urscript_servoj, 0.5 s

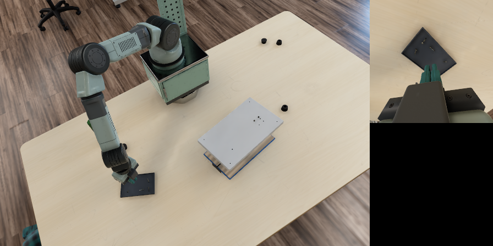R joints 68 63 30 91 -48 40 -42, 352 -423 61, -2 -2 -100, 48 -87 1, 6. Camera 894 -322 1084, -53 18 -83, 49 86 -13
servoj([1.1811, 1.0922, 0.5263, 1.5952, -0.8317, 0.6922, -0.7292])
rq_move(238)

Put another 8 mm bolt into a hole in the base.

servoj([0.8710, 0.8549, 0.3760, 1.7472, -0.8059, 0.7393, -0.2051])
rq_move(255)
